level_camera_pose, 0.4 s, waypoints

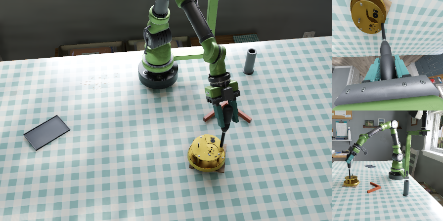R 192 994 802, 23 81 -54, 92 0 39, 39. Camera 1974, 0 76 65, 100 0 0
R548748451523581446592500539039

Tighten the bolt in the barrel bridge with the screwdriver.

R548749451522582447592500539029
